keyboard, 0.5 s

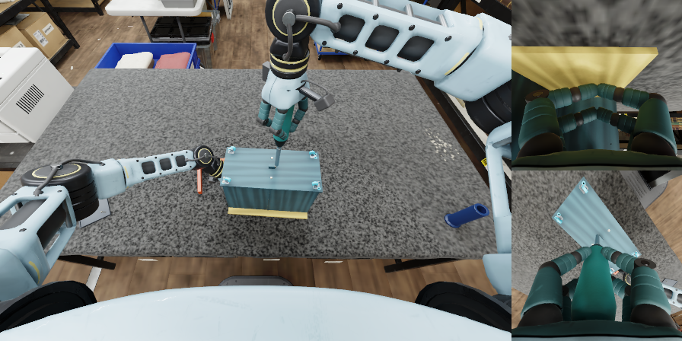R 56 329 316, 2 100 1, -71 2 -70, 11, tips 19 -14 129, 19 13 129, -19 8 128, -19 -8 128. L -20 658 340, 67 74 -4, 7 0 100, 0, tips 19 6 108, 19 -5 108, -19 -6 108, -19 6 108. Base. Head 0 58. Camera 1438, 0 85 53, 100 0 0

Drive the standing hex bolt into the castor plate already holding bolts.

R> a3 x11
